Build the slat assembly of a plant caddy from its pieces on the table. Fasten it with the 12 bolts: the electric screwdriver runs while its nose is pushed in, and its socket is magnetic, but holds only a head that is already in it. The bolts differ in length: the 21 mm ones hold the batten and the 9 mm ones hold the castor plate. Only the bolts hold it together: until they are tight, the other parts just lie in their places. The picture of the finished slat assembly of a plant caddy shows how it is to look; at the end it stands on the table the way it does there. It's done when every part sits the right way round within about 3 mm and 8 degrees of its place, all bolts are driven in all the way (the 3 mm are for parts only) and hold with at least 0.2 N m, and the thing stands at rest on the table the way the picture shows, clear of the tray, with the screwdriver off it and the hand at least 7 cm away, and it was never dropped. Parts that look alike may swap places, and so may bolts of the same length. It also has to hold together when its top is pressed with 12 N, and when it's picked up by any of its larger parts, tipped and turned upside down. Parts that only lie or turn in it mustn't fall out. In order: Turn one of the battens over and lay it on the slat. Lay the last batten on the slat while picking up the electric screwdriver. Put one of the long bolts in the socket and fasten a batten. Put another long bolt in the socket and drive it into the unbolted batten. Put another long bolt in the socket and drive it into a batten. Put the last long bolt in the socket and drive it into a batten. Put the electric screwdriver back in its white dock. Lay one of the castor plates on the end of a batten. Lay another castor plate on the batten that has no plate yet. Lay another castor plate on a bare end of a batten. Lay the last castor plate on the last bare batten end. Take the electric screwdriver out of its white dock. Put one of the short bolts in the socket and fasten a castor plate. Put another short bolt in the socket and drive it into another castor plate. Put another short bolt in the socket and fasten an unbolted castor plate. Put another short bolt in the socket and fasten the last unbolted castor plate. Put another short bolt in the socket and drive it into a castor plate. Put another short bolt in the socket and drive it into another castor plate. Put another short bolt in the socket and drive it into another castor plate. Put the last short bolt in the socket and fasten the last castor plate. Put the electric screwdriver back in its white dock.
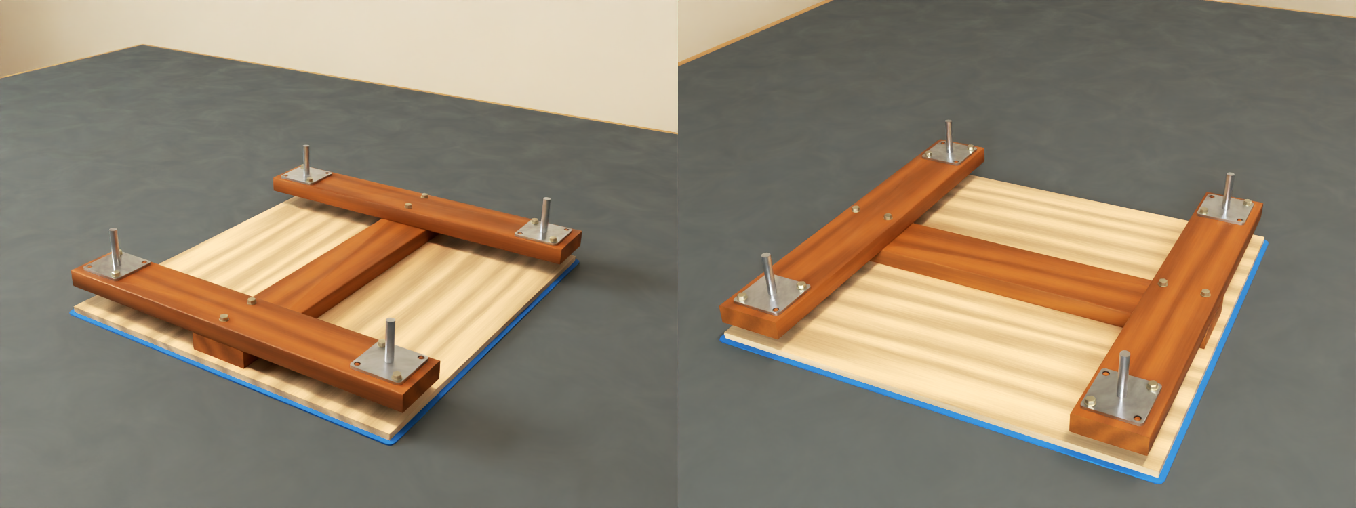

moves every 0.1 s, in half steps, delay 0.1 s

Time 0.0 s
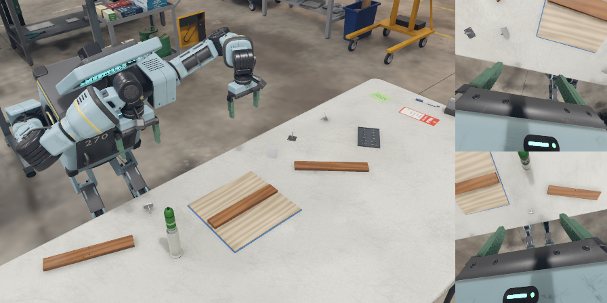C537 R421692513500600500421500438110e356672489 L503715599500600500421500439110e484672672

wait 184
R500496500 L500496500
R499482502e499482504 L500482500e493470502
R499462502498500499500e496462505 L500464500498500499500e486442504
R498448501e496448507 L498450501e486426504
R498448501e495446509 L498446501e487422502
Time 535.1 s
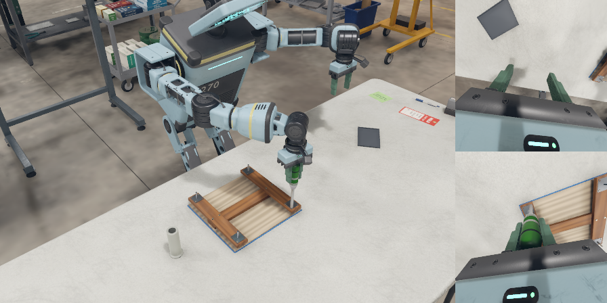C537 R543738523500600500414500449031e471683552 L602713628500600500421500439070e604684701

R500510500
R500510500
hold
R500512500
hold
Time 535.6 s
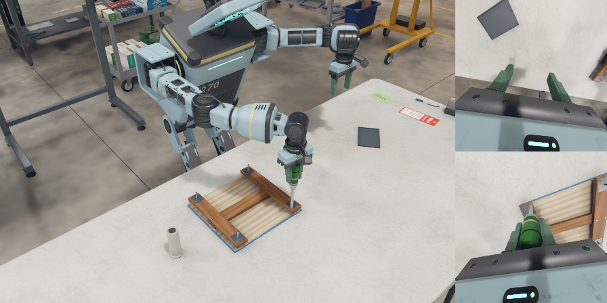C537 R543738523500600499414499449031e472683552 L602713628500600500421500439070e604684701

hold
hold
hold
R500512500
hold
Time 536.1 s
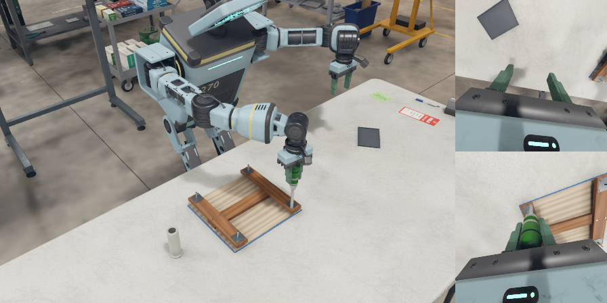C537 R543738523500600500414499449031e471683552 L602713628500600500421500439070e604684701

hold
hold
hold
R500512500
hold
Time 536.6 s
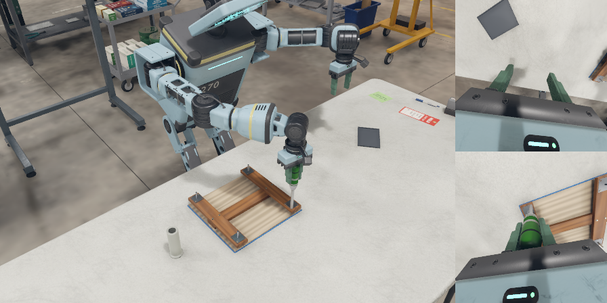C537 R543738523500600500414499449031e471683552 L602713628500600500421500439070e604684701

hold
hold
R500504500
R499488504
R492480512
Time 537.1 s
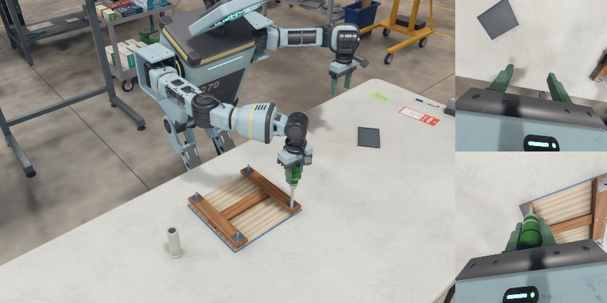C537 R543738523500600499414499449031e471683552 L602713628500600500421500439070e604684701

R480482525
R479488535504500501500
R500496535
R518502531
R525504522
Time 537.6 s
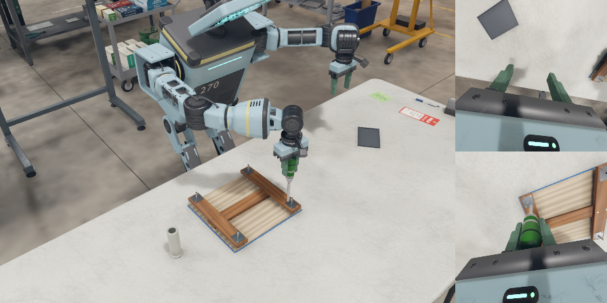C537 R541735530500600500414500449031e466682548 L602712628500600500421500439070e604684701

R519506514
hold
R502500501
hold
hold
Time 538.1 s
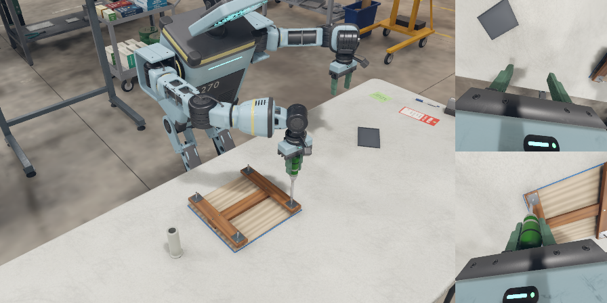C537 R544736533500600500414500449031e469682550 L602712628500600500421500439070e604684701

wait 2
R500500500
R502504499
R502506499
R500506500
hold
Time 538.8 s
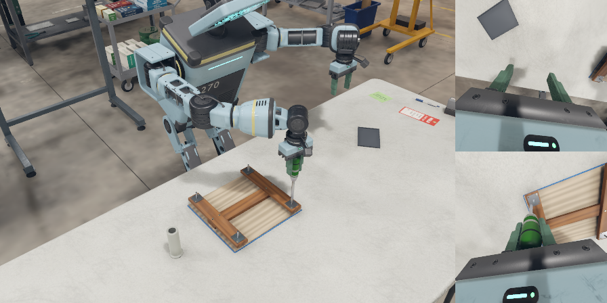C537 R545737532500600500414500449031e470683550 L602713628500600500421500439070e604684701

hold
hold
hold
hold
hold
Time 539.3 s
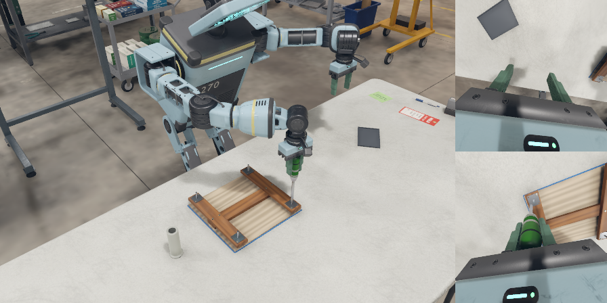C537 R544737532500600500414500449031e469683550 L602713628500600500421500439070e604684701

hold
hold
hold
hold
R500502500
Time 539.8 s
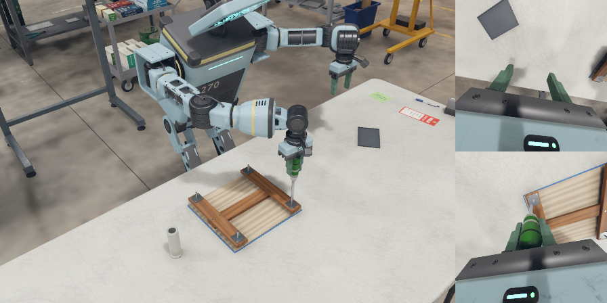C537 R544737532500600500414500449031e469683550 L602713628500600500421500439070e604684701

hold
R499502502
hold
R498500501
hold
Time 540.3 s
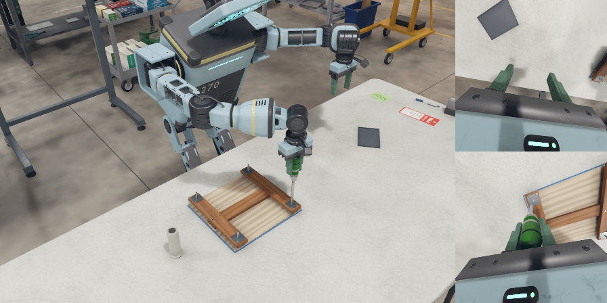C537 R544737533500600500414500449031e469683550 L602713628500600500421500439070e604684701

R498500499
R499500498
R501500498
hold
R502500501
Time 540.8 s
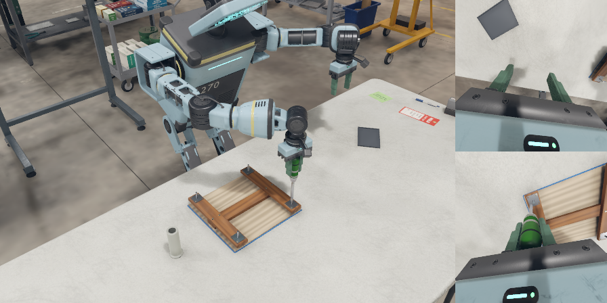C537 R544738532500600501414500449031e469683550 L602713628500600500421500439070e604684701

hold
R499504502
hold
hold
hold
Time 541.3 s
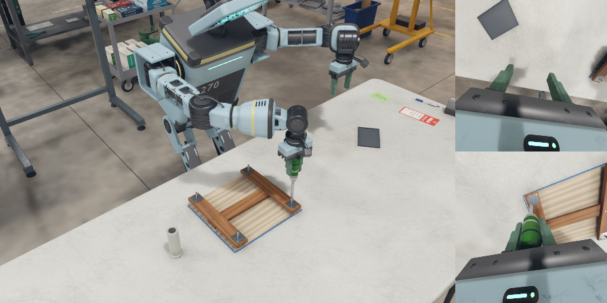C537 R544738532500600500414500449031e469683550 L602713628500600500421500439070e604684701

hold
hold
R500506500
R500510500
R500512500
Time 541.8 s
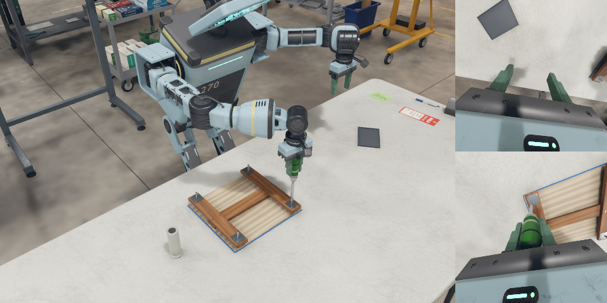C537 R544738532500600500414500449031e469683550 L602713628500600500421500439070e604684701

R500512500
hold
R500510500
hold
R500510500
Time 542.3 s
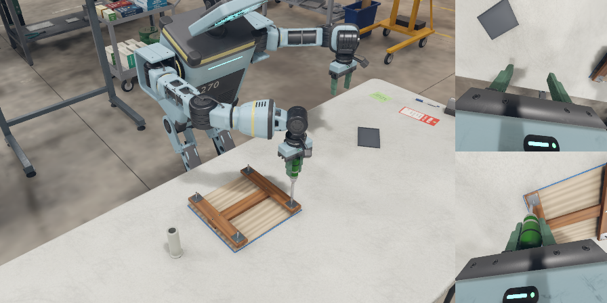C537 R544738532500600500414500449031e469683550 L602713628500600500421500439070e604684701

hold
hold
hold
hold
R500512500
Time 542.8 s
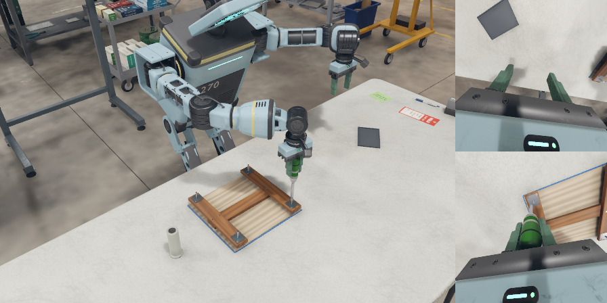C537 R544738532500600500414500449031e469683550 L602713628500600500421500439070e604684701

hold
hold
hold
hold
R500512500
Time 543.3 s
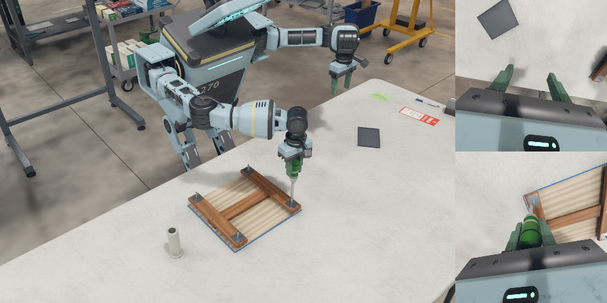C537 R544738532500600500414500449031e469684550 L602713628500600500421500439070e604684701

hold
hold
hold
hold
hold
